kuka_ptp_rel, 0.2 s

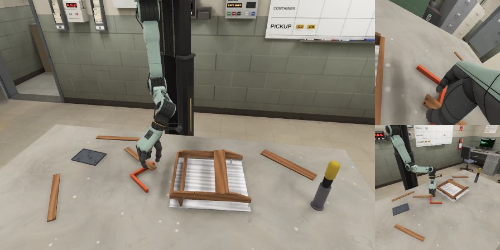R joints -54 18 83 -32 -82 60, 502 406 59, -1 0 -100, 99 -12 -1, 28, tips 19 23 149, 20 89 150, 8 52 89, -14 48 79. Torso joints 682. Base. Camera 1011 1070 768, -64 -55 -53, -65 76 -1

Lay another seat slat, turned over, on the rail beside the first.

PTP_REL {A1 -0.01, A2 -0.03, A3 -1.97, A4 -0.17, A5 1.69, A6 1.07}
